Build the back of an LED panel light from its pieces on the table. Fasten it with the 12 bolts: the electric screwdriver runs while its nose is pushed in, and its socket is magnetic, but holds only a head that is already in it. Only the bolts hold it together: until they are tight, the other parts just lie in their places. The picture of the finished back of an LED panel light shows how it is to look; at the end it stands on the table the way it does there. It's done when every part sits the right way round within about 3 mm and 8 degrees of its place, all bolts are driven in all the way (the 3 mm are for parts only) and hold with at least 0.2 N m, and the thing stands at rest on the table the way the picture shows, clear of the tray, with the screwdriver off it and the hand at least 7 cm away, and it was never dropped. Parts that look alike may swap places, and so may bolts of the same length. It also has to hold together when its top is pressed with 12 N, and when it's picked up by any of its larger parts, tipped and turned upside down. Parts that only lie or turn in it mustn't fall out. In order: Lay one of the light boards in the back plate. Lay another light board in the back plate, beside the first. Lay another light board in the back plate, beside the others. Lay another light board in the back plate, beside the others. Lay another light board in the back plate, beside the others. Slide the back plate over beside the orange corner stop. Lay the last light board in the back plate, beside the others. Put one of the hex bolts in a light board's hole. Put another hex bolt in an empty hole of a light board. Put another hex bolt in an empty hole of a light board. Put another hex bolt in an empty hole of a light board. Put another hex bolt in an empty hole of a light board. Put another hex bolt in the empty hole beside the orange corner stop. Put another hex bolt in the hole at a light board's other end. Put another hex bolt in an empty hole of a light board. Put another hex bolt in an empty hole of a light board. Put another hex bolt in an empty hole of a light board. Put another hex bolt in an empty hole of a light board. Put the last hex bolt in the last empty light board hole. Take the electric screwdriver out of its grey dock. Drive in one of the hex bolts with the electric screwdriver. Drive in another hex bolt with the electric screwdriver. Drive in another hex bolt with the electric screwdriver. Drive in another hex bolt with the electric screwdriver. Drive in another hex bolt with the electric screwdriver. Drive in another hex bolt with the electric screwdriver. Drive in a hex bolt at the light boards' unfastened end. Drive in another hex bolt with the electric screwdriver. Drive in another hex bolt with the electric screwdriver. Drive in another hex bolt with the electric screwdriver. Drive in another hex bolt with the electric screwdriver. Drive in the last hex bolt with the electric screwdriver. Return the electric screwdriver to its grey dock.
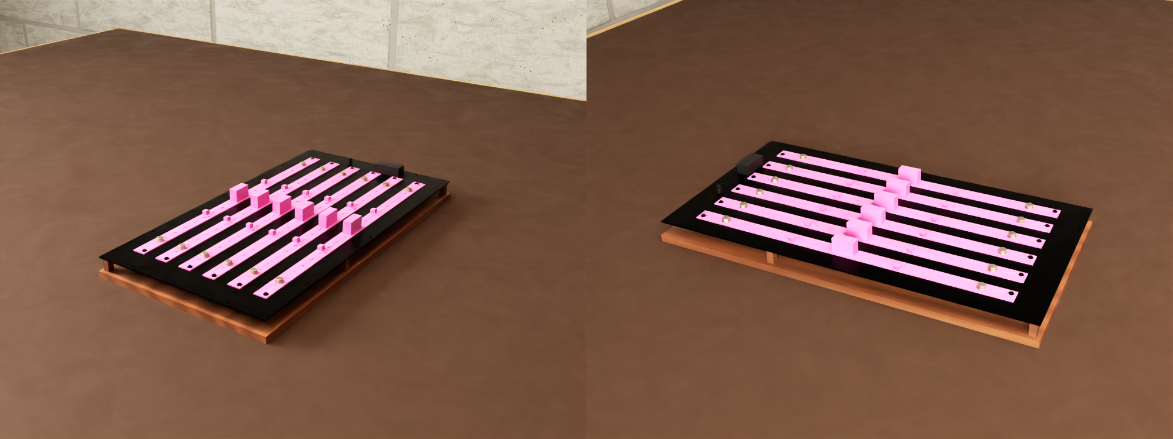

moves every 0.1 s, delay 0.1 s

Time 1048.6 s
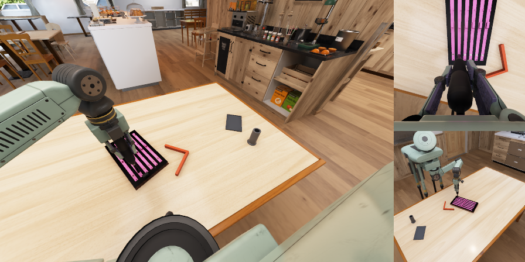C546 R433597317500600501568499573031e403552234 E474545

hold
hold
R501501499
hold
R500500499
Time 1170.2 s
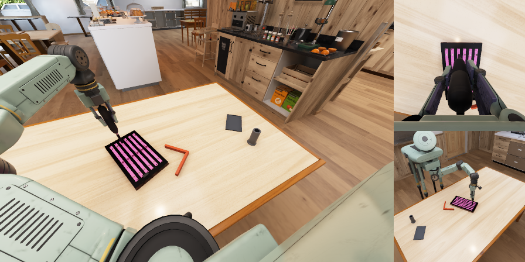C546 R399597359500600501568500573031e408548269 E474545

hold
R500499500
R500499500500500499500
hold
hold
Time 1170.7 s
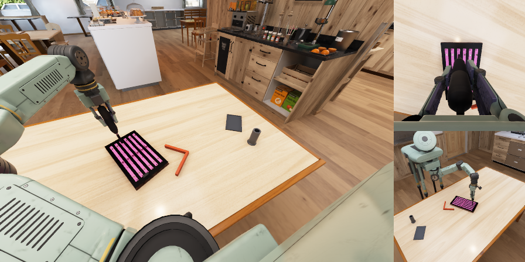C546 R399597359500600500568500573031e408549270 E474545

hold
hold
hold
hold
R500500499
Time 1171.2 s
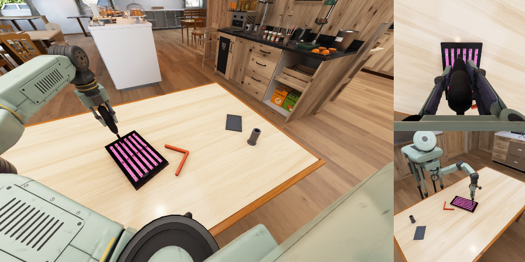C546 R399597359500600500568500573031e408548270 E474545

hold
R500500500
hold
hold
hold
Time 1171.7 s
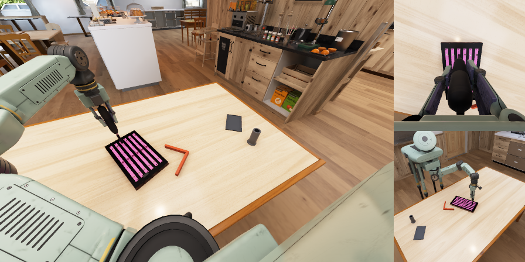C546 R399597358500600500568500573031e408549270 E474545

hold
hold
hold
hold
R500499500
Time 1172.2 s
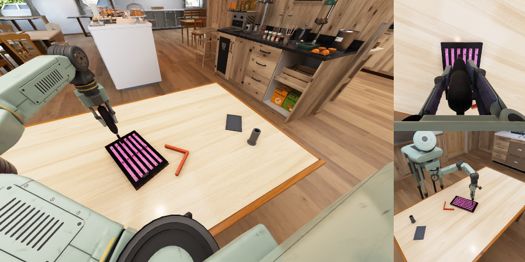C546 R399597358500600500568500573031e408549270 E474545

R499498500
hold
hold
R500499499
hold
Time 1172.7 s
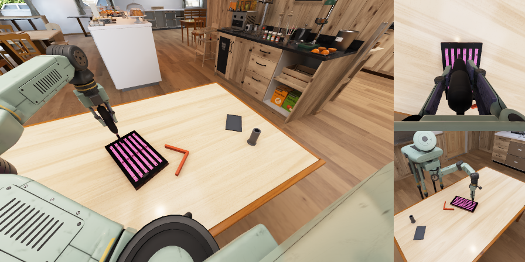C546 R399597358501600501568499573031e408549269 E474545

R499499499
hold
hold
hold
R500499499
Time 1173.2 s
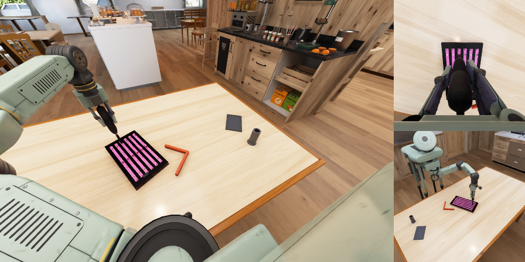C546 R399597358500600501568499573031e407549269 E474545

hold
hold
hold
hold
hold
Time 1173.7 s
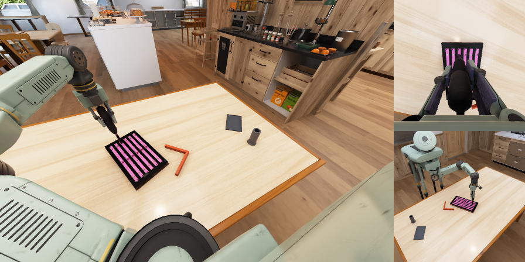C546 R399597358500600501568499573031e407549269 E474545

R501499500
hold
hold
hold
hold
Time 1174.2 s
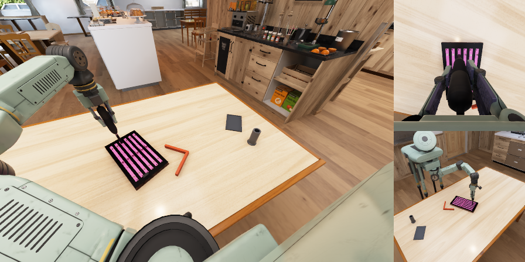C546 R399597358500600501568499573031e407549269 E474545

hold
hold
hold
hold
hold
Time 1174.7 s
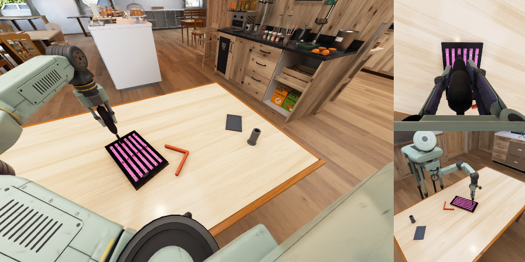C546 R399597358500600501568499573031e407549269 E474545

hold
hold
R500500500
hold
hold
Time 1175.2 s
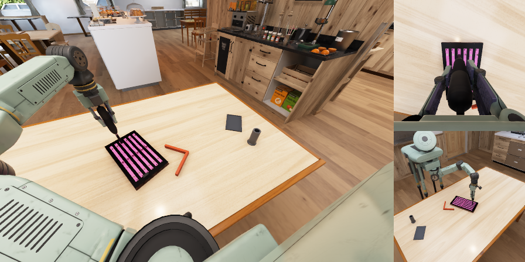C546 R399597358500600501568499573031e407549269 E474545

hold
hold
hold
hold
hold
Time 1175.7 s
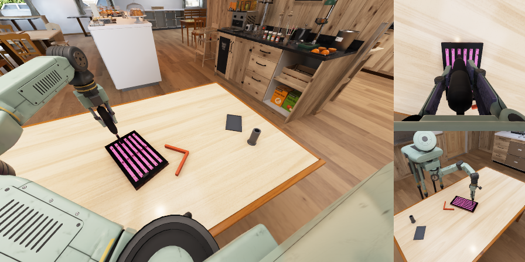C546 R399598358500600501568499573031e407549269 E474545

hold
hold
hold
hold
hold
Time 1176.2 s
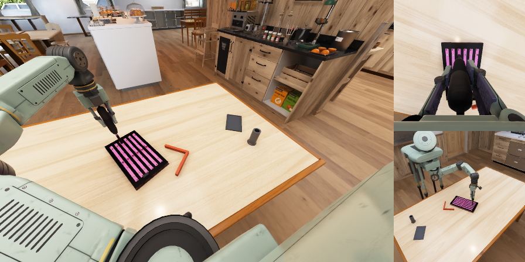C546 R399598358500600501568499573031e407549269 E474545

hold
R500500500
R500501500
R501503500
R501506500
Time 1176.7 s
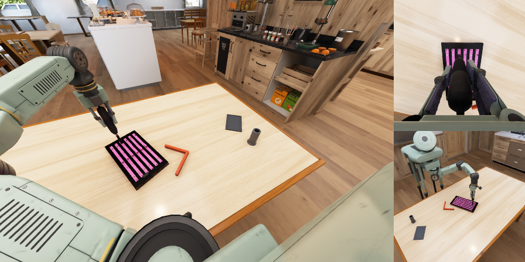C546 R399598358500600501568500573031e407549269 E474545

R500506500
R500505500
R500505500
R500505500
hold
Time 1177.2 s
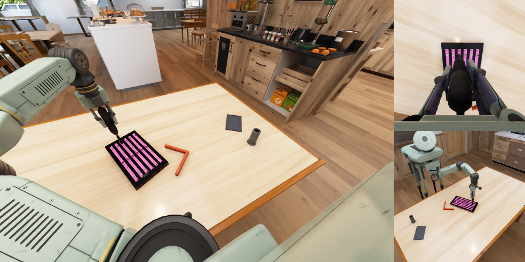C546 R399599358500600501568500573031e407549269 E474545

hold
hold
hold
hold
hold
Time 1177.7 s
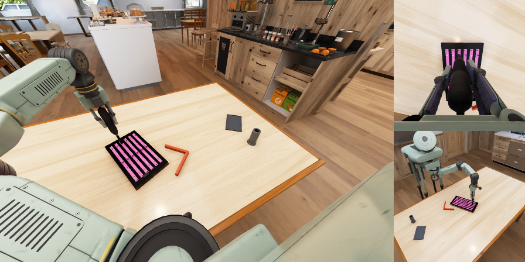C546 R399599358500600501568500573031e407549269 E474545

R500505500
hold
hold
R500505500
hold
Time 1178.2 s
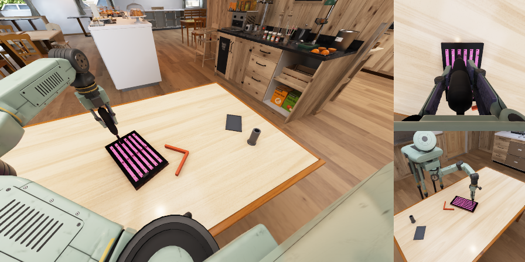C546 R399599358500600501568500573031e407549269 E474545

hold
hold
R500505500
hold
R501505500
